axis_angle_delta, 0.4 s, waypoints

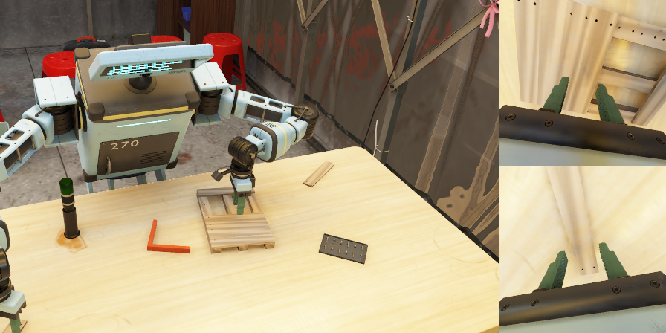R 611 -479 39, 0 -1 -100, -58 -82 1, 52. L 382 249 82, 4 -1 -100, -98 20 -4, 45. Base. Camera 1660 -401 1150, -75 40 -54, 42 90 9

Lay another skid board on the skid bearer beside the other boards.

right position: -0.1 0.2 -2.3; rotation: 0.01 -0.18 -0.98 0.6
left position: 3.0 7.0 3.4; rotation: 0.26 0.96 -0.03 1.8
base: 0.0 0.0 0.0
